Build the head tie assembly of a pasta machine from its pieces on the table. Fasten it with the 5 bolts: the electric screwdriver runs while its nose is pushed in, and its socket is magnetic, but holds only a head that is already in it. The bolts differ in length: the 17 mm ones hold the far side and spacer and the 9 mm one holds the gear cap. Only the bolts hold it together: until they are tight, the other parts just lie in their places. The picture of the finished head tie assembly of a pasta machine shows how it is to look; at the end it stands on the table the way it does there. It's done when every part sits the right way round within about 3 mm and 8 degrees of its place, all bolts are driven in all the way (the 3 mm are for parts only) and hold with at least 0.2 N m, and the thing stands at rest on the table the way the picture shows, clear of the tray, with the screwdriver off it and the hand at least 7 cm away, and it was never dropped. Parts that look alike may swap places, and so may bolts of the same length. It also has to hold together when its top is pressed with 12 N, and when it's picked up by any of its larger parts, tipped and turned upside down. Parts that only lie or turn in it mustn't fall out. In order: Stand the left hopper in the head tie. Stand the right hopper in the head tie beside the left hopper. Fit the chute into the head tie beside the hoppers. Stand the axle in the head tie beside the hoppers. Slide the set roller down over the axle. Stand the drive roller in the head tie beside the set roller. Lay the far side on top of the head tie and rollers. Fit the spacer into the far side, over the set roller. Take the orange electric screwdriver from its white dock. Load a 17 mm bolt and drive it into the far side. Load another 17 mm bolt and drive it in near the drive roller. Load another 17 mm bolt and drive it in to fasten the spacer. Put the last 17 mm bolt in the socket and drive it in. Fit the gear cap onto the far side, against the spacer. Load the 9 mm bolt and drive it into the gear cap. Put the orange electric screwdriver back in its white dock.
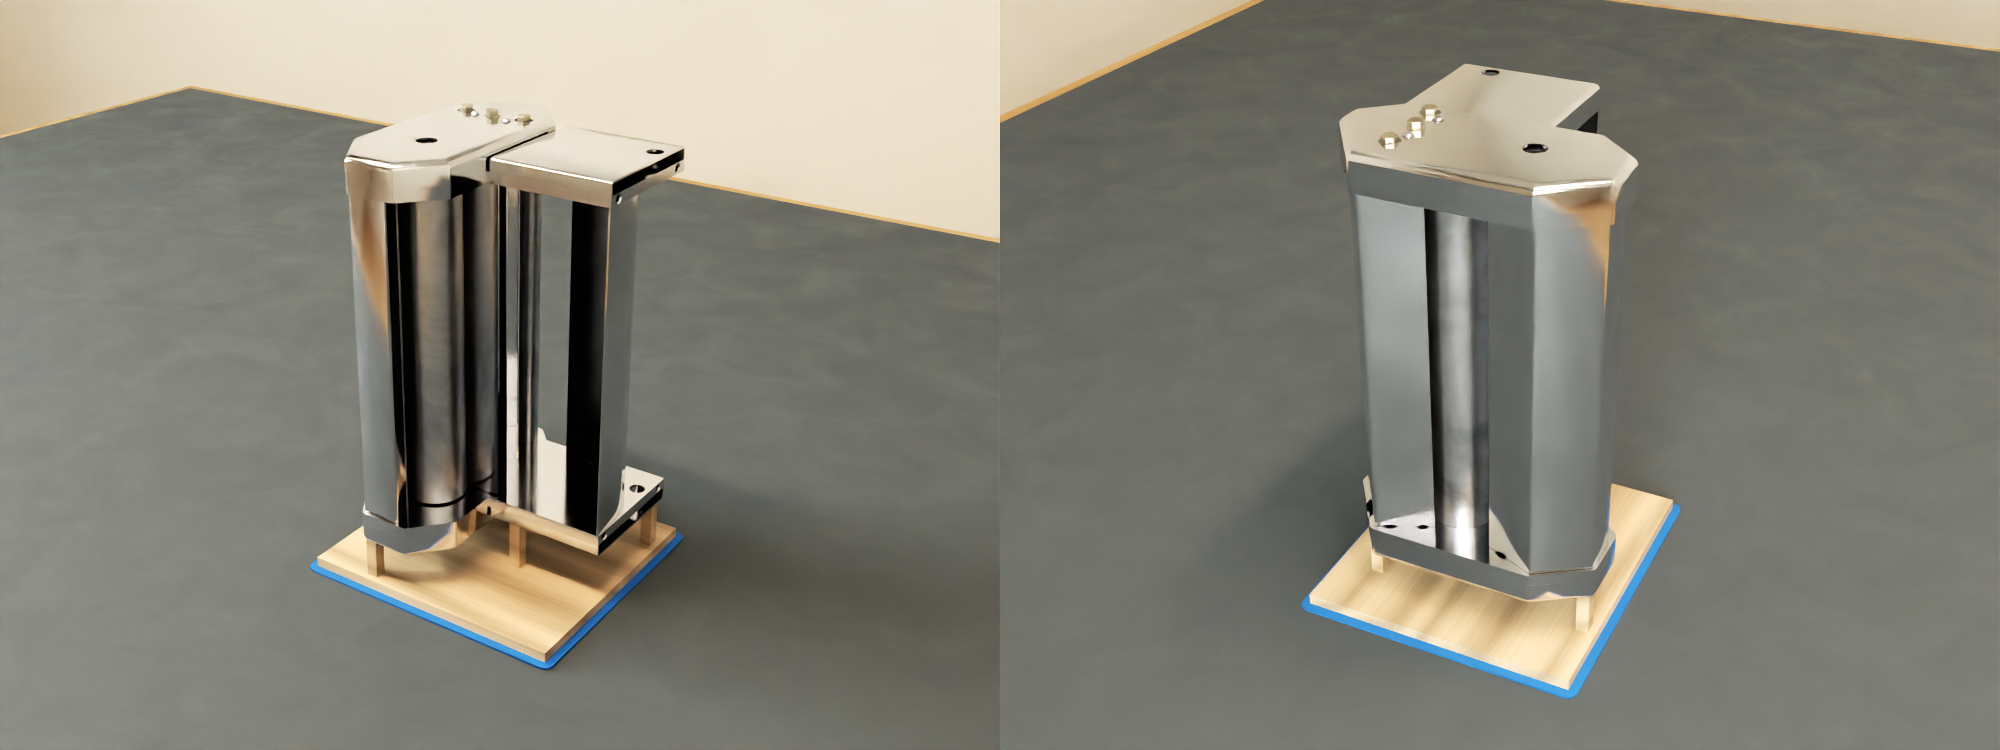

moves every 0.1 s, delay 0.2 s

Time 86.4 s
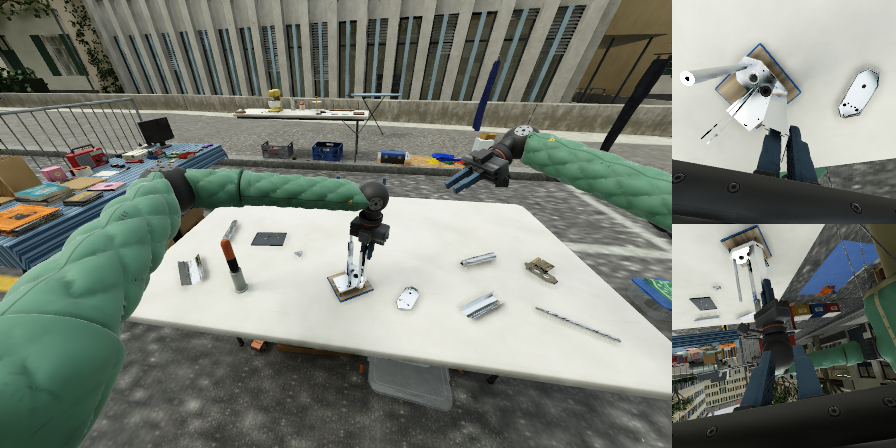C534 R580567393416549476528500404022e673558289 L525623386500600499585500448008e400553368

L501474499
L501478500
L500488499
hold
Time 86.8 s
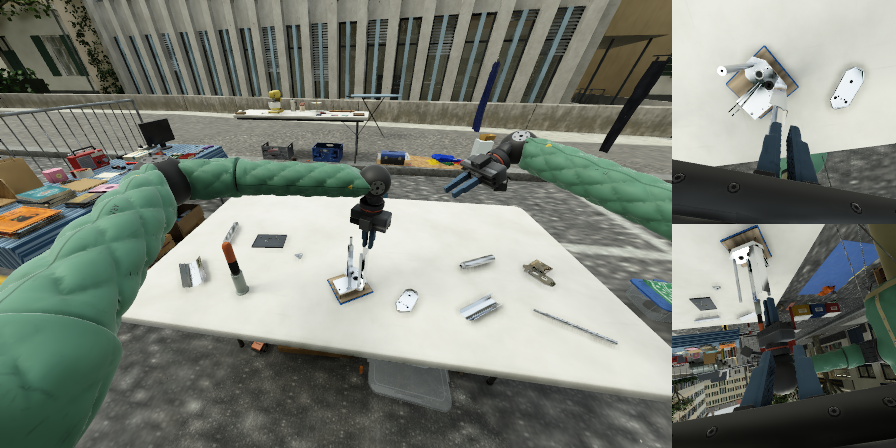C534 R580570393416549476528500404022e673561290 L525612386500600499585500448008e400548368

L498499499
hold
hold
hold
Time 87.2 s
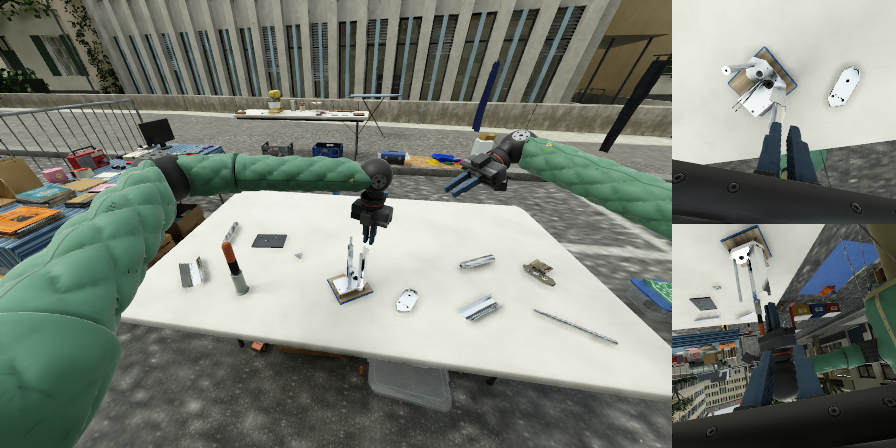C534 R580570393416549476528500404022e673561289 L526609386500600499585500448008e400547368

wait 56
R502502498501500499504
R509511496502500496500
R517522494503499492513
R524532491505499488500
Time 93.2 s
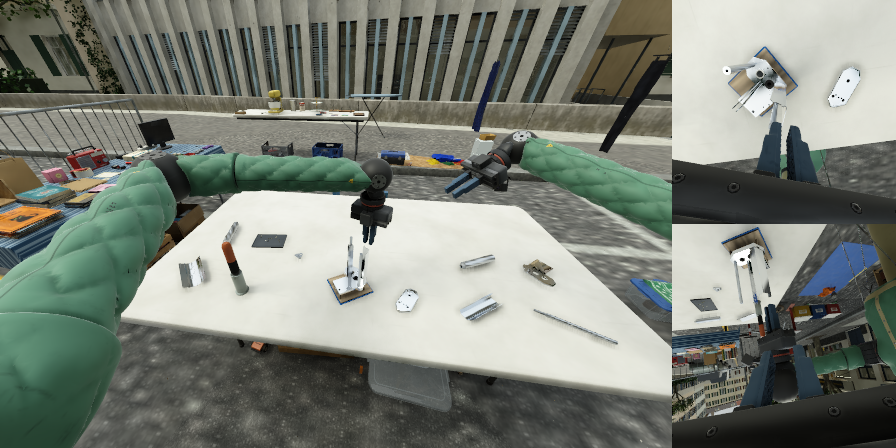C534 R581571392417551476528500404026e674561289 L526610386500600499585500448008e400547367

R528539490506499485508
R530542490506498484500
R533545490506498484509
R532546489507498484500
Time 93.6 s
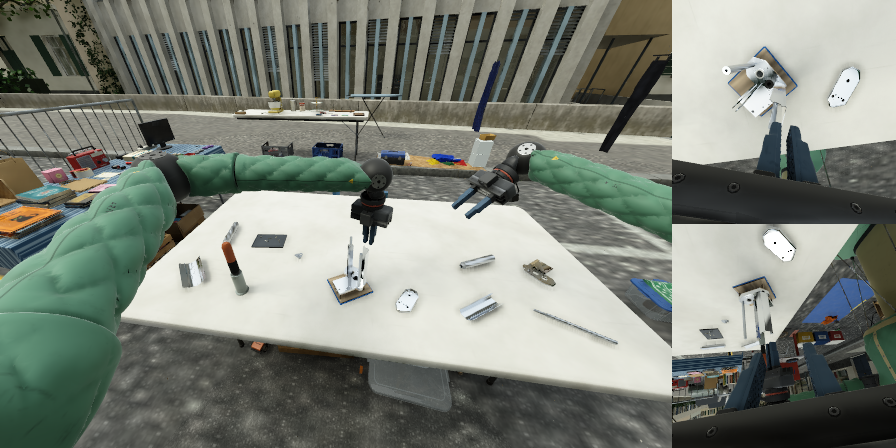C534 R592587389428567479530502404043e677561283 L526610386500600499585500448008e400547368

R531545488507498484508
R530543490506498484500e504502491
R532543490506498483509
R532541490506498483500
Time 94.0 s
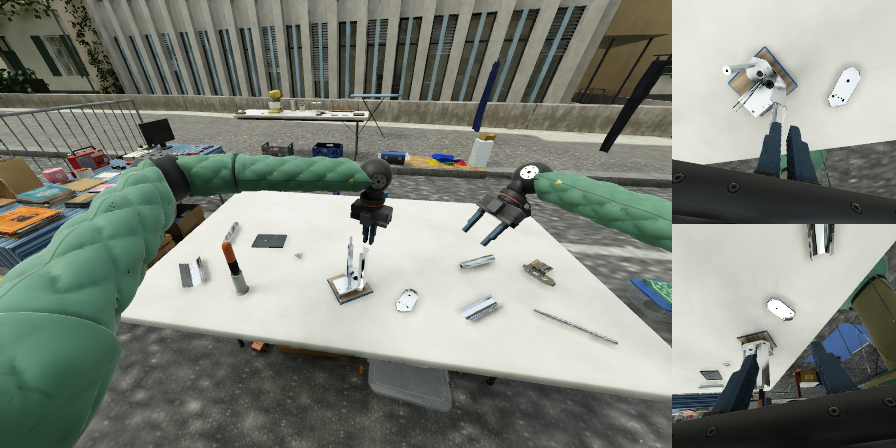C534 R607607384447583484533503406060e681563275 L525610386500600499585500448008e400547368

R532541489506498484505
R534541490505498484500
R534540489505499485500
R529537489505498486500
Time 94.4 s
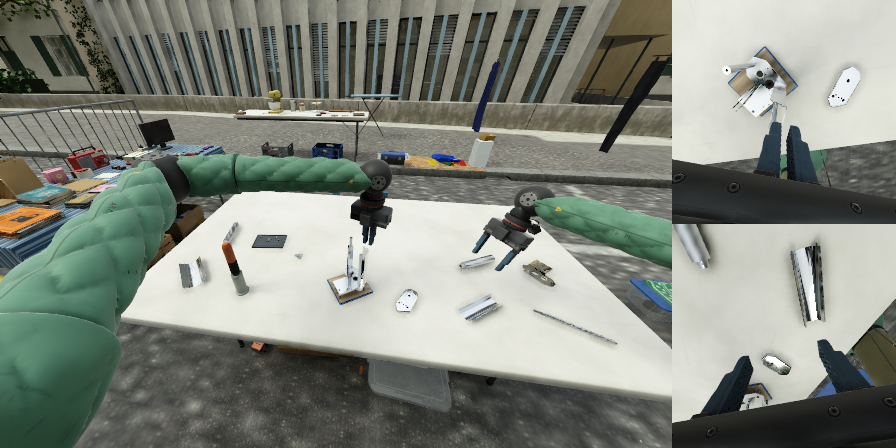C534 R622628380469595491537503407074e684564268 L525610386500600499585500448008e400547368

R524531490504498487500e501504497
R516520494503499491500
R508509498502500495500
R503503499501500497500
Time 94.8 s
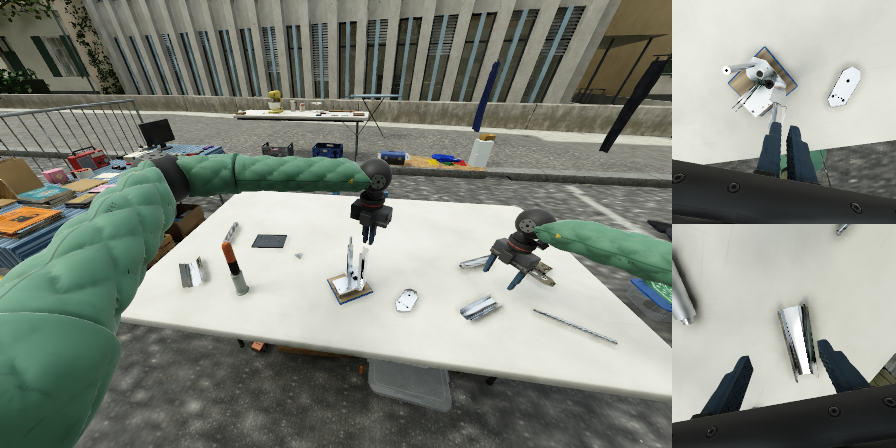C534 R634643376489599496540501408074e686565262 L525609386500600499585500448008e400547368

hold
hold
hold
hold
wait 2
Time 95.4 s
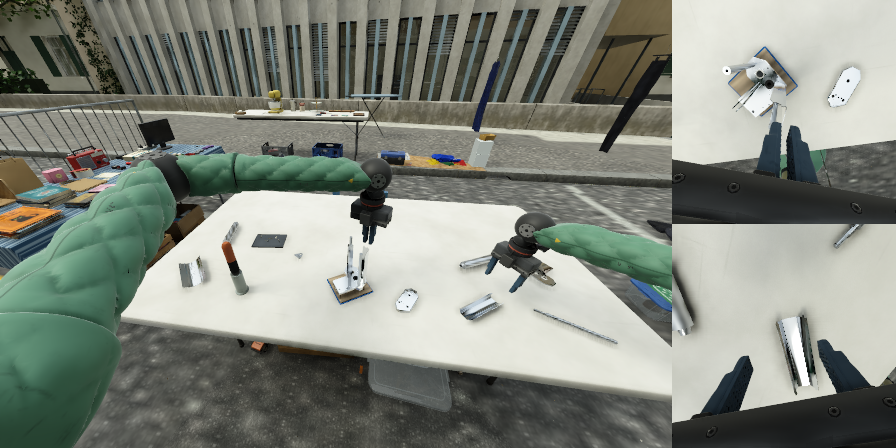C534 R636645376492600497540500408074e686565261 L525609386500600499585500448008e400547368

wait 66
R498499498
R491503493500500499500
R482509488501500498500
R476512483502500497500
R473513480501500497500
R473514481501500497500
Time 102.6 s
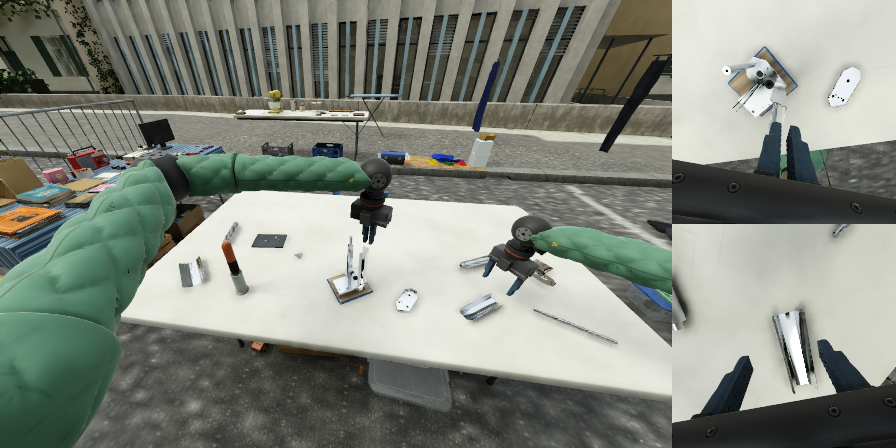C534 R632647373494600498540500408074e686566261 L525609386500600499585500448008e400547368

R473517483501500497500
R479519487
R487519492501500499500e496507510
R493518495
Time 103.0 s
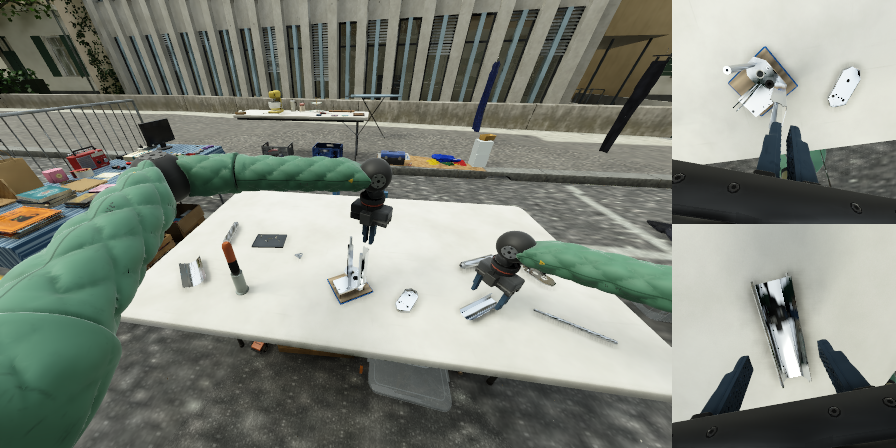C534 R620654366499600500540500408074e686569261 L525609386500600499585500448008e400547368

R497514498
R498510499
R499507499
R499504499
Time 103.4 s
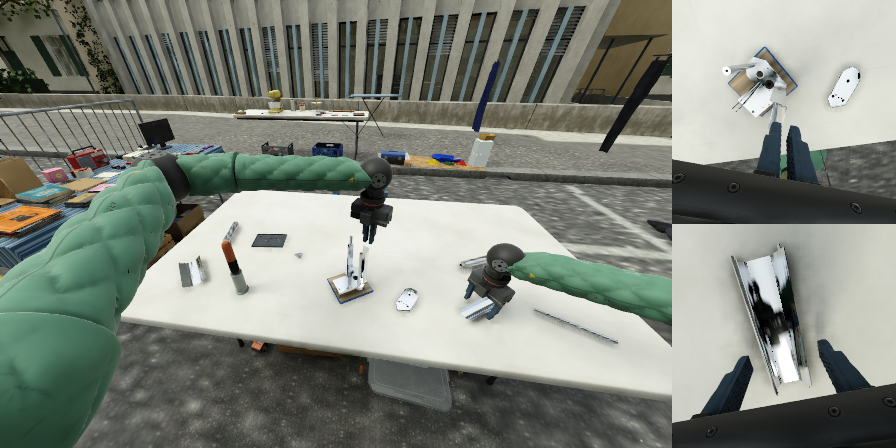C534 R617662363499600500540501408074e685571263 L525609386500600499585500448008e400547368

R499503499
hold
hold
hold
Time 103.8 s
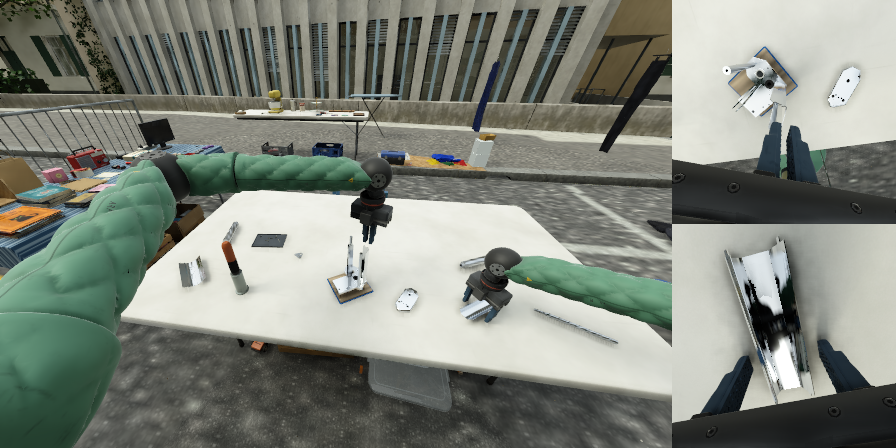C534 R617665363499600500540501408074e685572263 L525609386500600499585500448008e400547368

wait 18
R499499499500500500460
R499499499500500500460
R499498499500500500460
R499498499500500500460
R499498500500500500490
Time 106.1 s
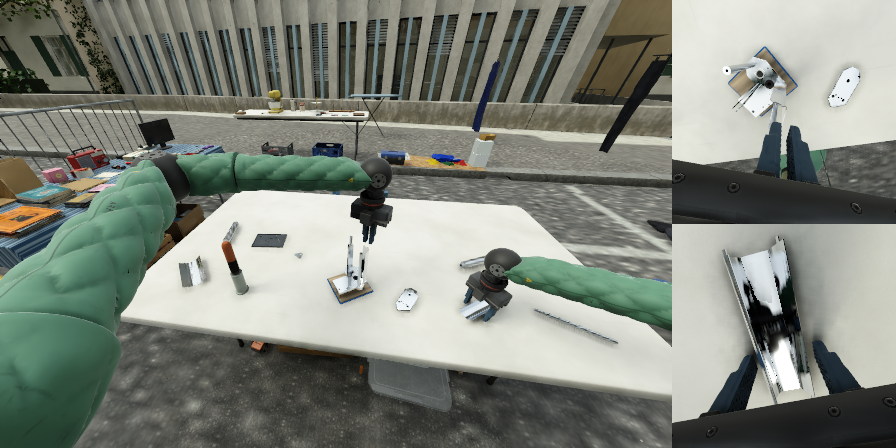C534 R617666363499600500540501408053e685572263 L525609386500600499585500448008e400547368

R499498500500500500490
R499498499500500500490
hold
hold
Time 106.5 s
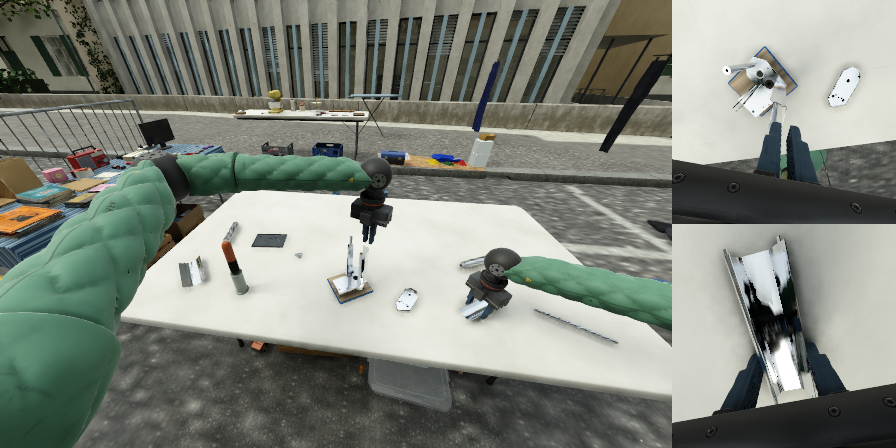C534 R617666363499600500540501408048e685572263 L525609386500600499585500448008e400547368

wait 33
R500493499 L500493500499503498505
R500481499 L503481502497509494500
R499470500 L505467505495515489506
R498466501500499500500 L506457507493519484500
R495466501501496501500e500490503 L507451509493522481504
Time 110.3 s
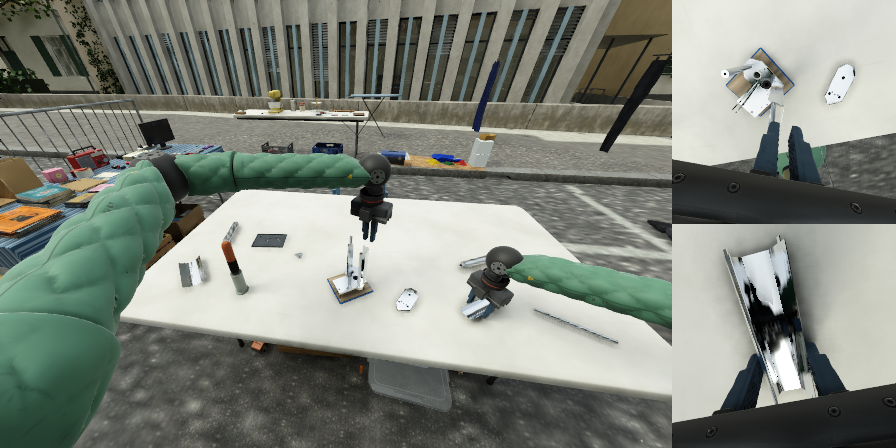C534 R617662363499600500540500408048e685571262 L526605387503600497582495443013e399547367

R491466501502492502500 L508447509494523478500
R487466502503487503500 L509446507496523477504
R483467505504483504500 L508446507498523476500
R477468506505479506500 L508448508499521476500e505514502
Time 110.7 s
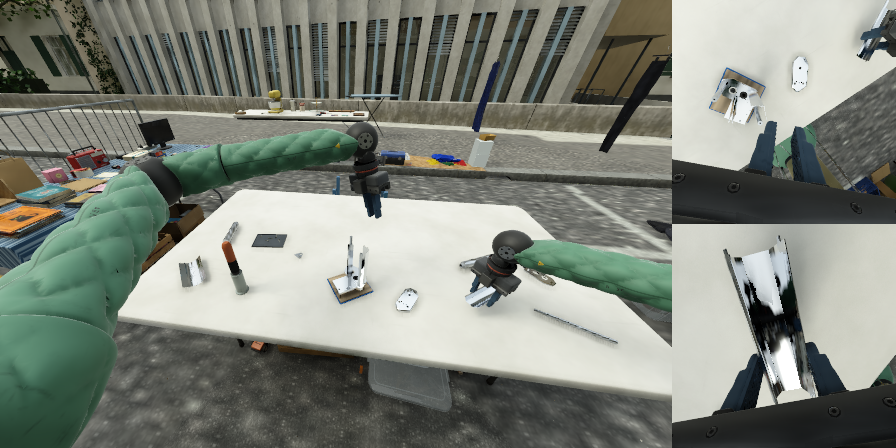C534 R615648364497600502545503411048e686566261 L530585390527595482555470422018e394550366

R470468506507474507500 L506450509500519476500
R466467506510471507500 L503455509501516478500
R466468506511471506500 L501468506501511484500
R466465508512470505500 L501478504501506490505
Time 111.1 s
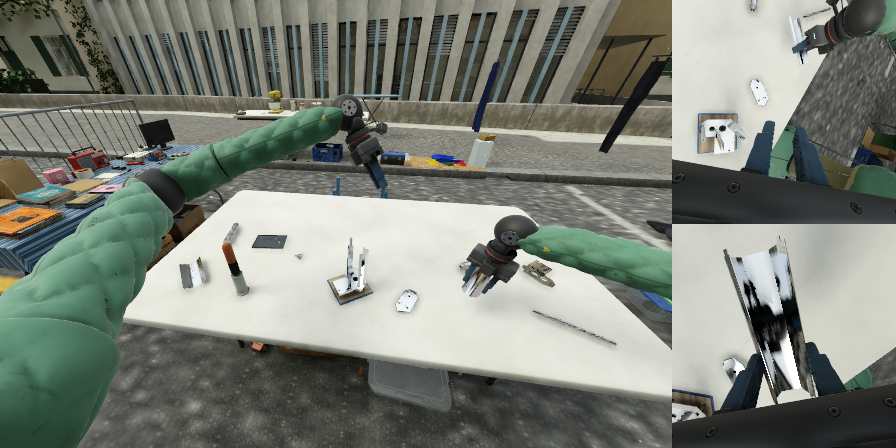C534 R605636367488599508571514431048e686564261 L533564394550580468513456411022e394557366

R466464507513470505500 L500490501500503495500
R467465505514472505500 L499497499
R467465506515473504500 L499498498500500500497
R466465507516472503500e495497515
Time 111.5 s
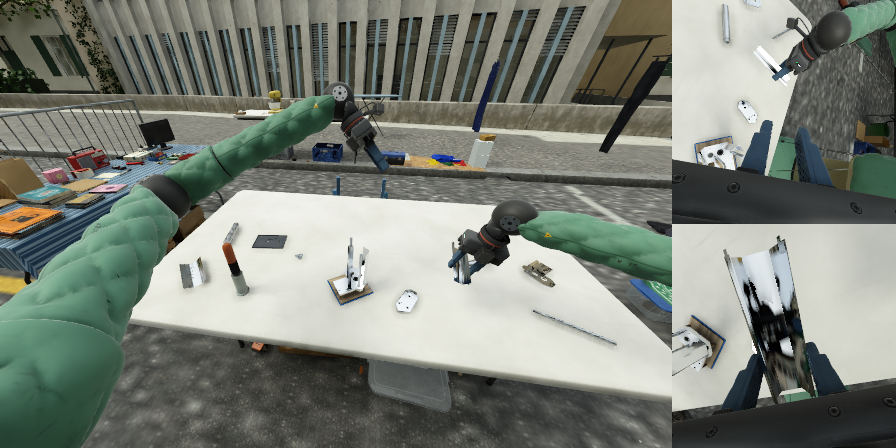C534 R591622370474595516592529473048e686563263 L534554396559572462495456410027e395560366

R466465507517472502500 Le505502502
R467464508518473502500e494499516
R469464508519474501500
R469465507520475501500
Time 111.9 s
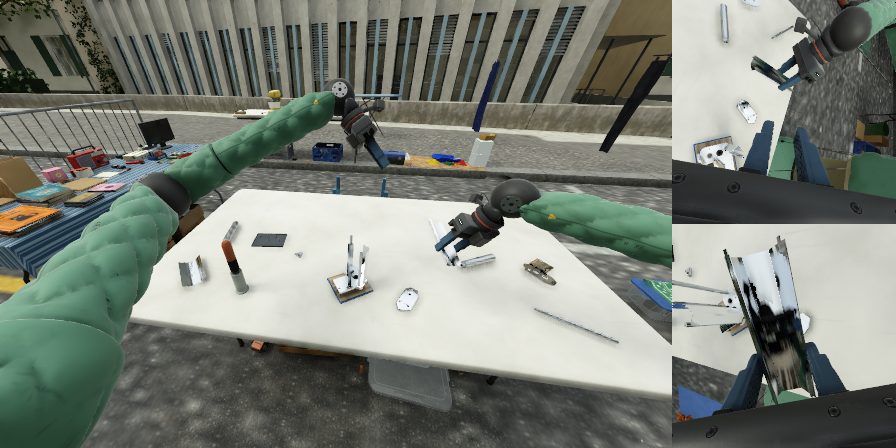C534 R577604373462589525592534521048e684558268 L534551396559572462495456410024e395557367

R467465506521475500500
R468467505521477499500
R471470504519480499500
R476476503515485500500
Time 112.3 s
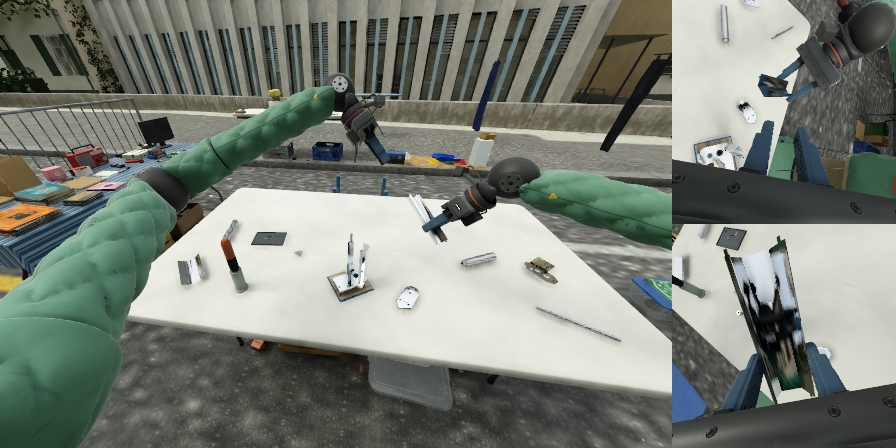C534 R563587377450580533575521563048e682556273 L534549396559572462495456410024e395555367

R483483502511490500500
R491490500507494500500
R496495499
hold
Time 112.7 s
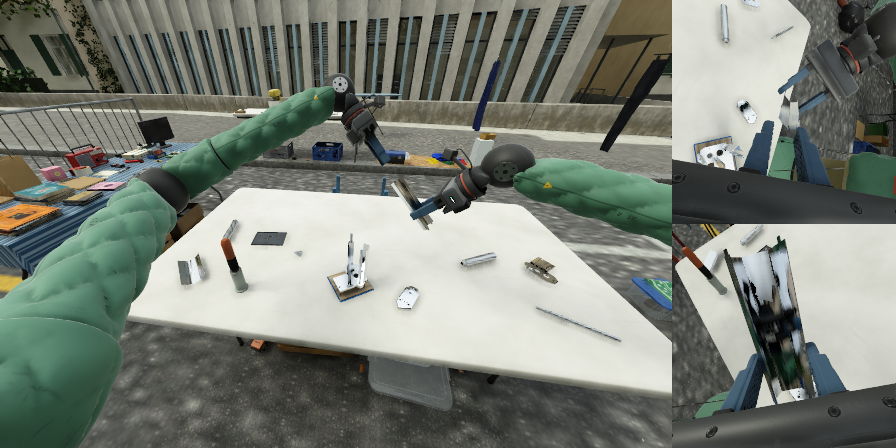C534 R553578379443573538557502582048e680556277 L534550396559572462495456410024e396555366

hold
hold
hold
hold
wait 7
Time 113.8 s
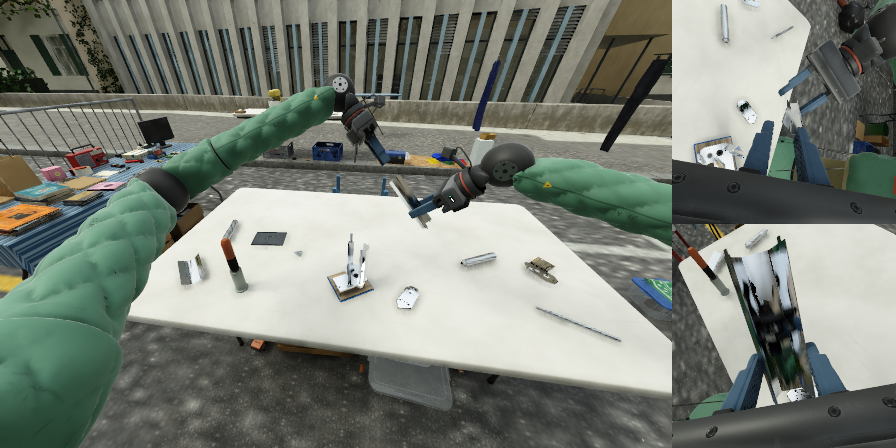C534 R553577379442572538555500583048e680556278 L534550396559572462495456410024e396555366

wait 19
L500500498
L507506495501502498500
L513512492502504497500
L515516490502503497500
L514517489501502498500
L513517489
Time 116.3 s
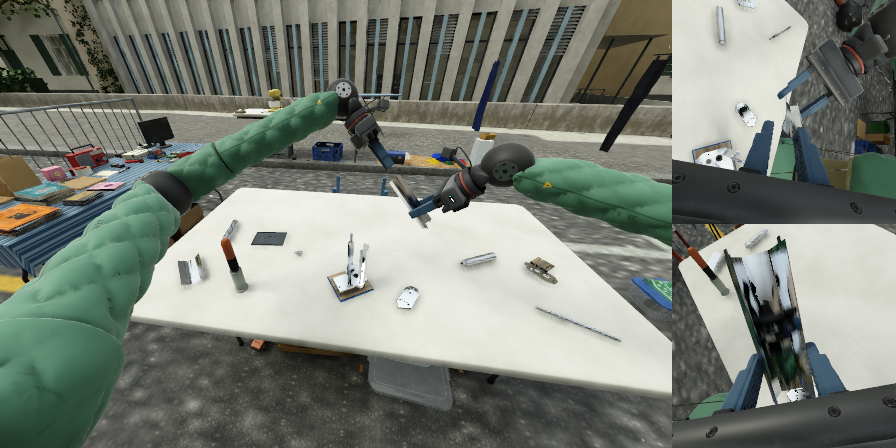C534 R553577379442572538555500583048e680556278 L538553395559571461492458410024e398558367

L513514488
L513515488
L512515490
L510512492
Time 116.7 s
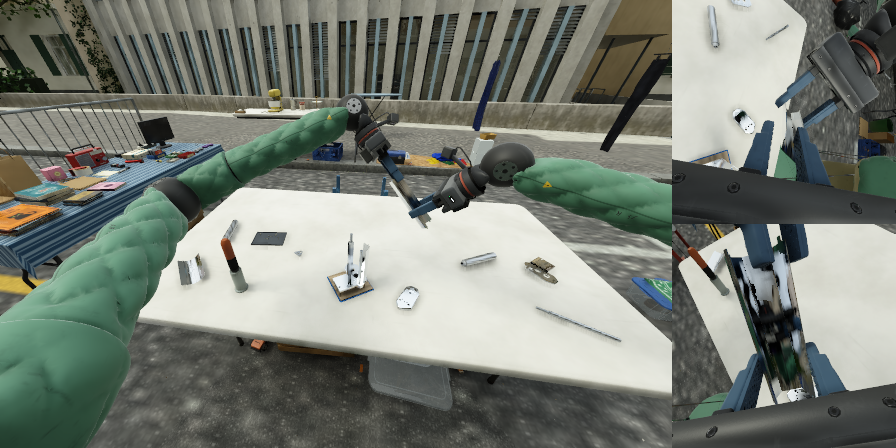C534 R553577379442572538555500583048e680556278 L544561390559570461489458410024e400563368

L508509493
L506506494
L504504495
L502502496
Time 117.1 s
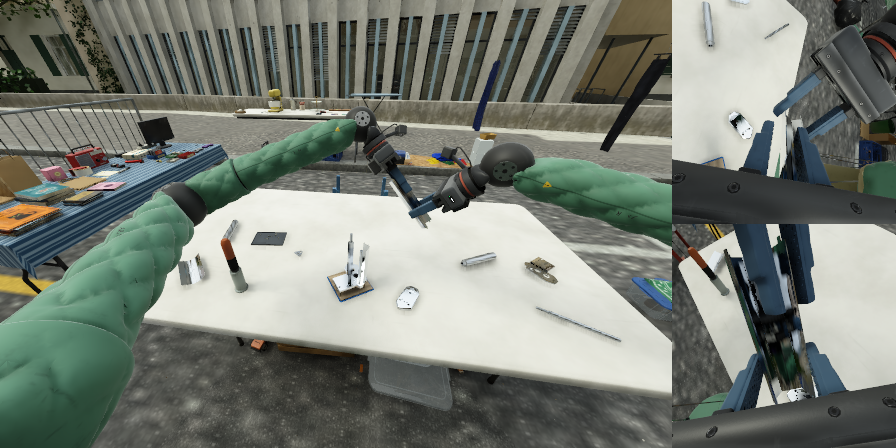C534 R553577379442572538555500583048e680556278 L549567387559570461489458410024e403566368

L501501498
L500500499
hold
L499499499501500500476
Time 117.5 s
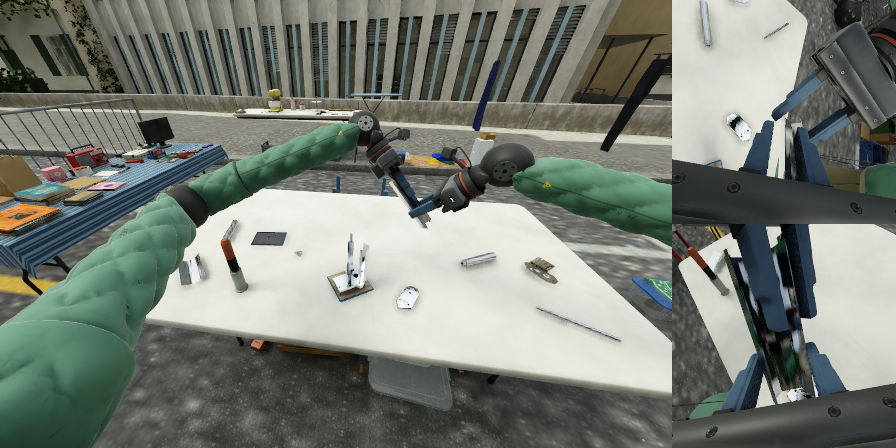C534 R552577379442572538555500583048e680556278 L551569385559570461489458410024e404567369

hold
hold
hold
hold
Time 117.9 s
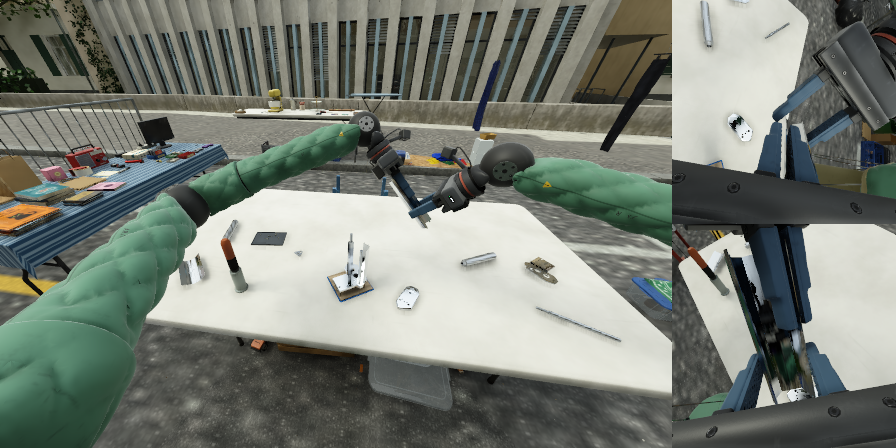C534 R552577379442572538555500583048e680556278 L551569385559571461489459409001e404567369

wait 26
R499498499500500500522
hold
hold
hold
hold
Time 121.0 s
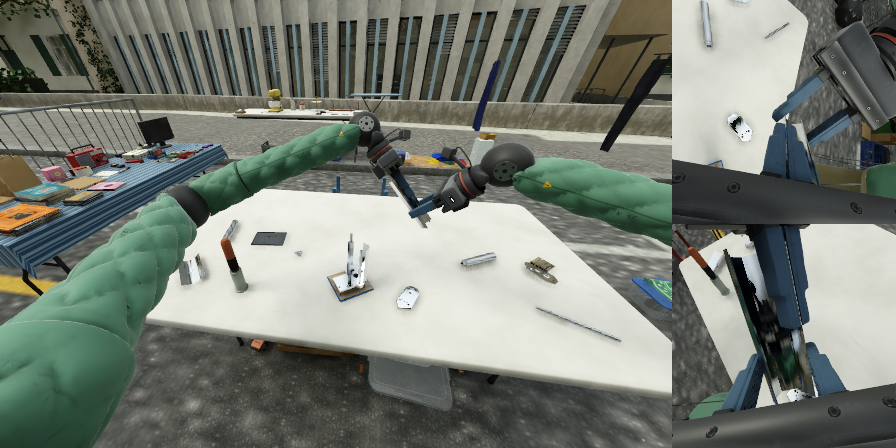C534 R552577379441571538555500584048e680556278 L551569385559570461489459409001e404567369

hold
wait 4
R500496497
R507489493
R514481488
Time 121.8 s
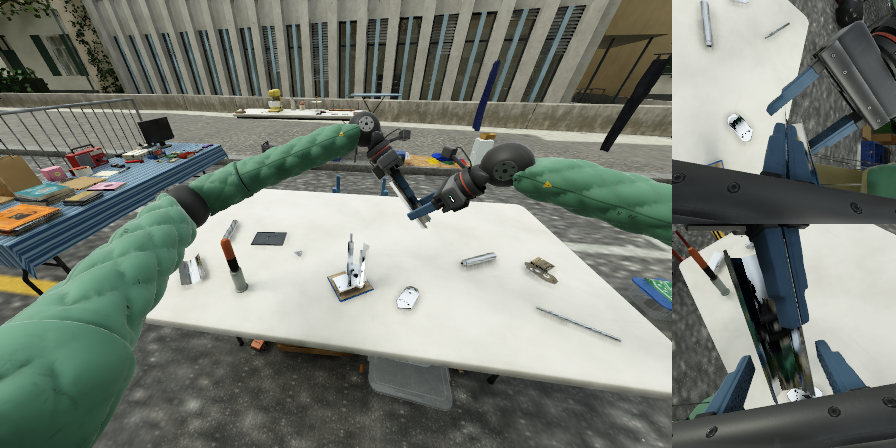C534 R553577379441571538555500583070e680556278 L551569385559571461489459409001e404567369

R518477485
R518476486
R514479489 L498498499
R509483492 L497495500501501499500
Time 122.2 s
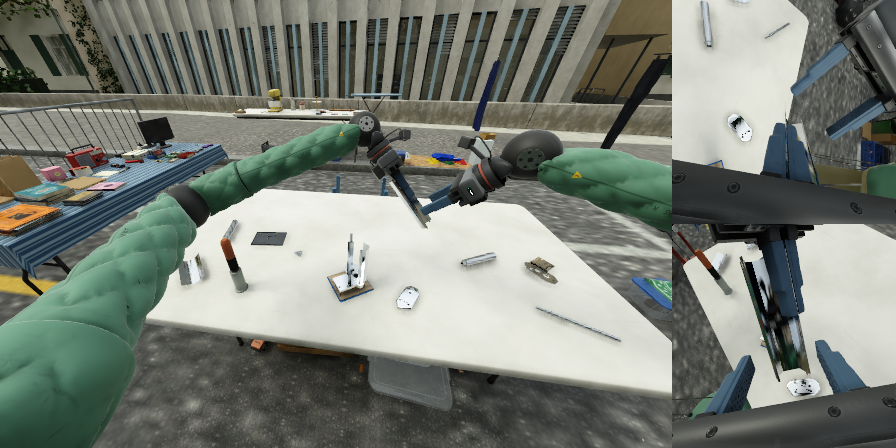C534 R559569374442571539555500583070e683554271 L551569385559571461489459409001e404567369

R504490496 L495485502505506500500
L493473504510512501500
L488465508516518501500
L482463513519523501500
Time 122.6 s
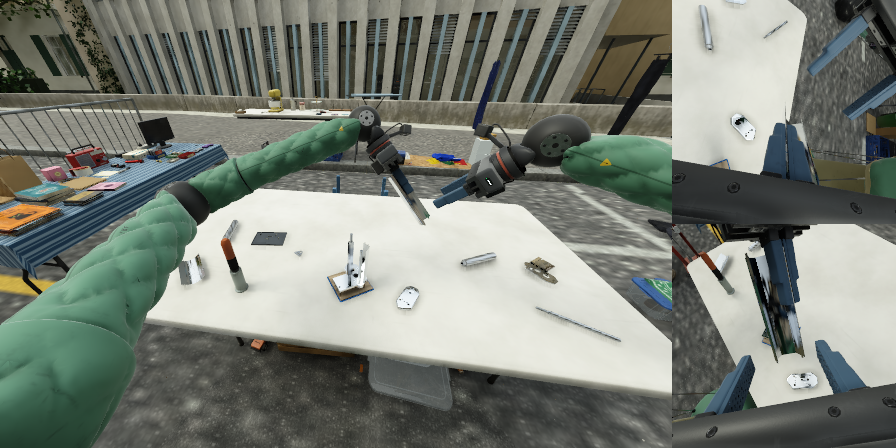C534 R563563372442571538555500583070e685553266 L550565386557573461484464408001e405565369

L478468516519526501500
L475476519519528502500e514476503
L474488522517528503500
L473497524515529503500
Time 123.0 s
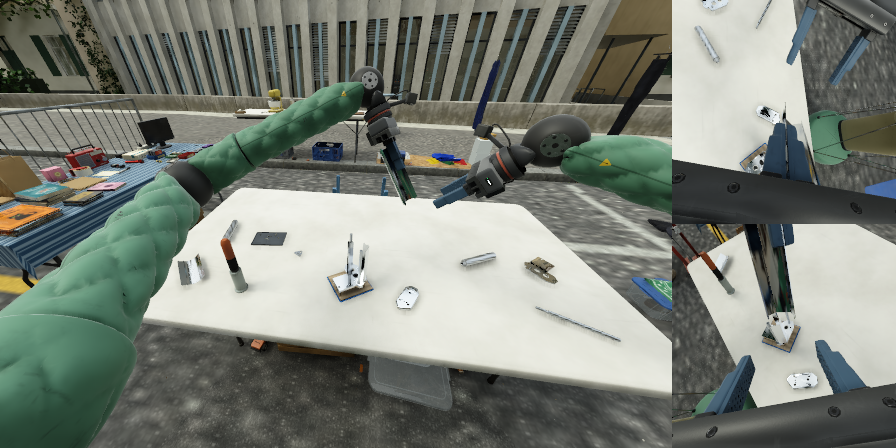C534 R563564372441571538555500583070e685553266 L542552393542584466451489413001e409554370

L471510523514531504500e507492501
L472520521513531504500e500480498
Re498504505 L473531519511531504500e496477497
L476539517509530505500e498483498
